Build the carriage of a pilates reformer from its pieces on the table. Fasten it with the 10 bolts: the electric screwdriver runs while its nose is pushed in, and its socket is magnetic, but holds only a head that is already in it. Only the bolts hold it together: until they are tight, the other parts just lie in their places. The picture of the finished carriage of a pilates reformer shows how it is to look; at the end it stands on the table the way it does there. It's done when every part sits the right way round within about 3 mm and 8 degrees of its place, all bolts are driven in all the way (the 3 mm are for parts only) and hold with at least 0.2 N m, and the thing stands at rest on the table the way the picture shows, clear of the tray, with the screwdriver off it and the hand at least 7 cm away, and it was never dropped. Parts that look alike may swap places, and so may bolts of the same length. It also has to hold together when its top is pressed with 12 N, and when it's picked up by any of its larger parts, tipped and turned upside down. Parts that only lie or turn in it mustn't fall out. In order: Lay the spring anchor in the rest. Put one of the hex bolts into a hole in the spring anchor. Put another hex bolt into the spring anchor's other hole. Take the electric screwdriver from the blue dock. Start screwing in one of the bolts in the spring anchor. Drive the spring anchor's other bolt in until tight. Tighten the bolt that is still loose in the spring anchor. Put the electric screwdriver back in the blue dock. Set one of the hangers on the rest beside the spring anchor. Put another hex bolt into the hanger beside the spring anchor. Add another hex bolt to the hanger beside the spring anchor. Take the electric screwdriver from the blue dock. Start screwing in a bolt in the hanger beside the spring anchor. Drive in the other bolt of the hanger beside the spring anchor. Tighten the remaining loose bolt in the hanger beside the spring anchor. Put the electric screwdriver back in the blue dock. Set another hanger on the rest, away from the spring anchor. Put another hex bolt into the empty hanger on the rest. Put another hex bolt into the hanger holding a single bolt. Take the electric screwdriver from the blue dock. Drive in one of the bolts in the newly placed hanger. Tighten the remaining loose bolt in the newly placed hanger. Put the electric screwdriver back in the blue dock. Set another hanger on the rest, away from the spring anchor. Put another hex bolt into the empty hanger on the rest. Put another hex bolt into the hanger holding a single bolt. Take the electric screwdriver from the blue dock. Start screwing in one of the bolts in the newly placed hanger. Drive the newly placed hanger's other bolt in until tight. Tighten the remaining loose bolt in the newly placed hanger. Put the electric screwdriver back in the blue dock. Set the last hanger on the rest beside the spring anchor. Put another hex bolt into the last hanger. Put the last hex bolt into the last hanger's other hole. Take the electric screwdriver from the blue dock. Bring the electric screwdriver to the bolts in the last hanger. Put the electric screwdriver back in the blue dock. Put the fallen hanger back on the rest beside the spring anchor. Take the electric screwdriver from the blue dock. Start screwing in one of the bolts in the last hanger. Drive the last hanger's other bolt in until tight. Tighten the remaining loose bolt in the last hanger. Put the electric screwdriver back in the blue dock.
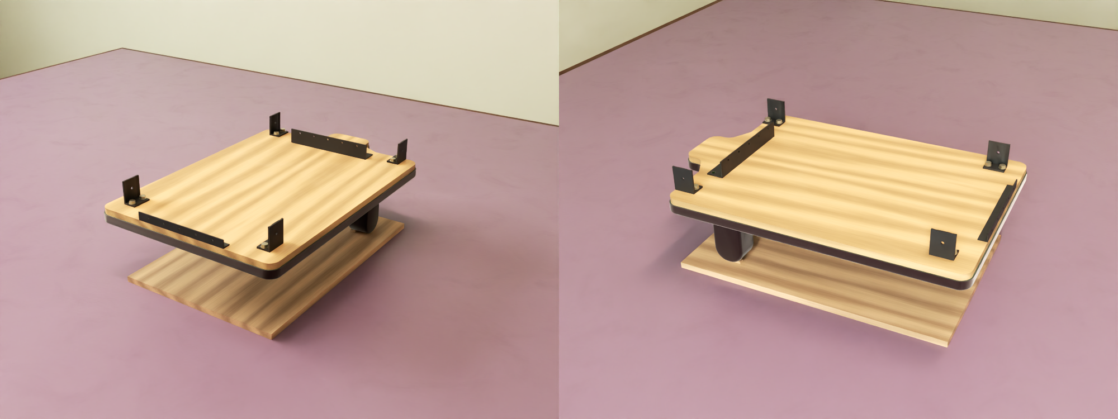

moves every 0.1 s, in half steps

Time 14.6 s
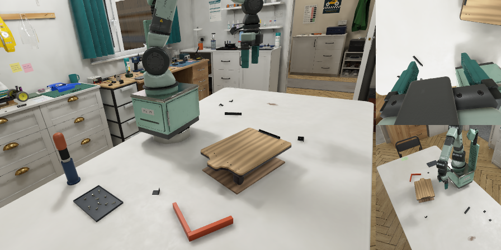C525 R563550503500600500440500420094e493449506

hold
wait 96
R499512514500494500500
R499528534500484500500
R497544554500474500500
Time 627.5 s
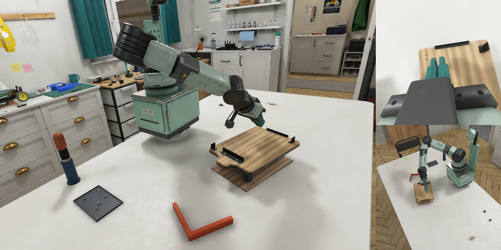C525 R563597456554573541560500420006e463513418

R513498495482472520500
R513500495480472518500
R515500493478472518500
R513502493478472516500
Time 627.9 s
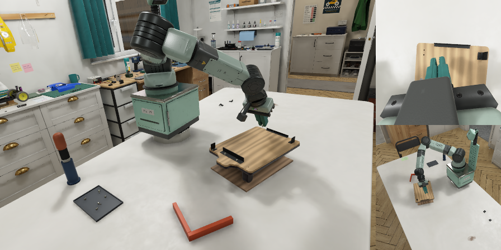C525 R566597454532586539577500436006e476508420

R513502493476470516500
R511502493476472516500
R511502491477474514500
R511502491475472512500
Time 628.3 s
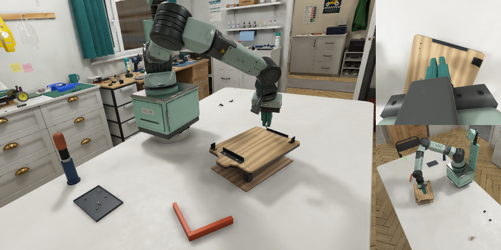C525 R568597453515595528589500454006e488504425

R511500491475472510500
R511500491473472509500
R511502491473472507500
R511504491475470506500
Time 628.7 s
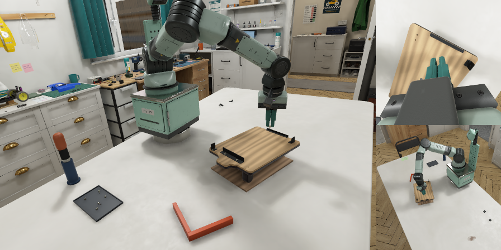C525 R570597451504599514595500470006e499499430

R513504489477468506500e532496519
R513502487484466502500
R513500487492464501500
R513500487498462500500
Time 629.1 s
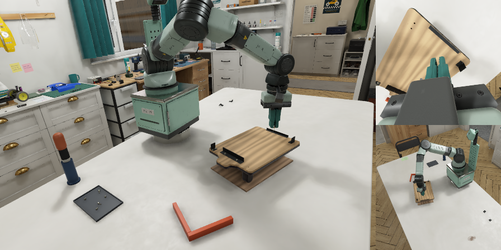C525 R572598448500600501600500494006e504499433

R515502485500462500500
R514502483500462498500
R513502485500462500500
R516504483500460500500
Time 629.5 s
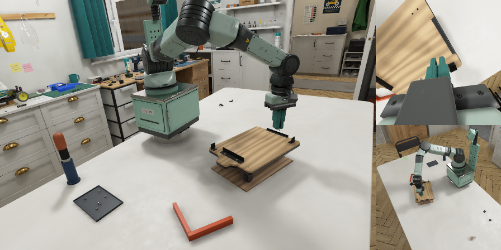C525 R576598445500600500597500525006e504503432

R515506485500460500500e505526492
R514508483500460498500
R514510483500462500500
R514510483498464500500
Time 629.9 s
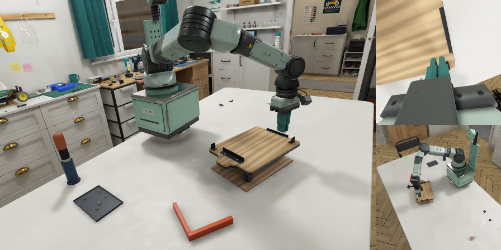C525 R579600441500600500585500552006e505508430

R513510485498466500500
R509512487500472500500
R507514491500480500500
R505512494500488500500
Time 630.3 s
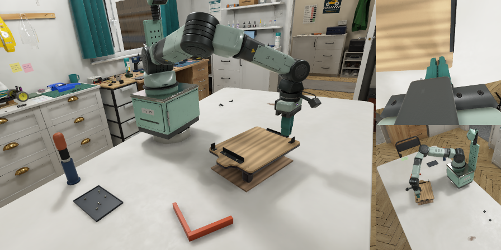C525 R581603439500600500573500569006e507512430

hold
hold
R500500500
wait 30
R500504500
